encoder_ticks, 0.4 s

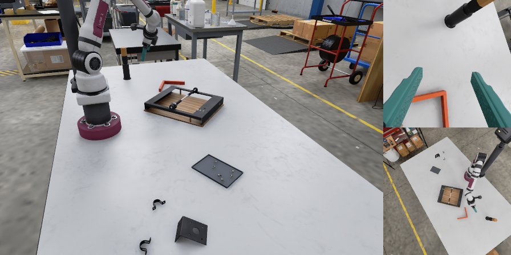R joints -37 23 108 38 50 16, 274 373 204, -10 59 -80, 50 72 47, 70. Camera 53 -998 575, 29 81 -52, 94 -33 1
1622,2304,3274,2485,2616,2227,70

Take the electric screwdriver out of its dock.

1553,2340,3252,2631,2597,2354,70
